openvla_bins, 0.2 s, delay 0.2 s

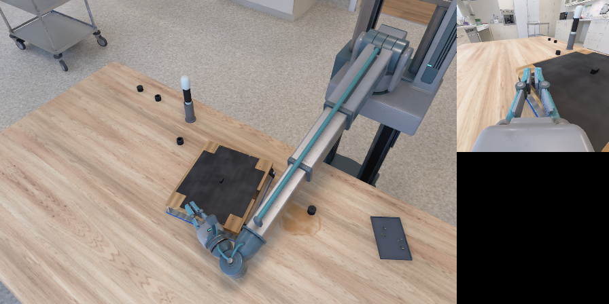R -117 179 1095, -58 -61 54, 81 -45 37, 6. Base. Camera 1032, -2 -65 -76

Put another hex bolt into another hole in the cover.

128 127 129 130 129 128 0 128 128 128
